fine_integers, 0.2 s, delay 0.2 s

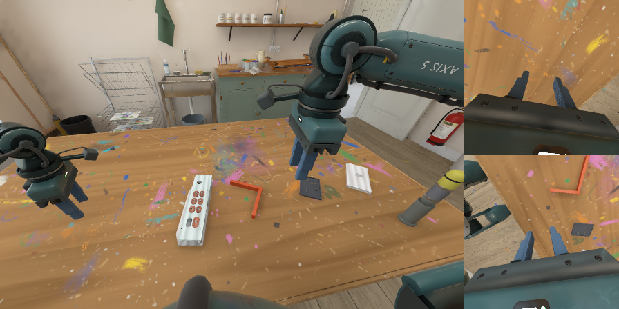R 342 -198 1043, 1 1 -100, 98 -20 1, 33. L 455 340 892, 0 -1 -100, -96 -29 0, 50. Base. Camera 115 -16 1266, 79 -15 -60, -18 -98 0
34220,-19752,104275,24325,19854,178,3272,45512,34040,89209,25139,-18659,163,4972,0,0,0

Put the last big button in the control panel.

34246,-19753,104272,24316,19855,174,3272,43415,43547,89442,26506,-16708,23,4972,-12,10,-1
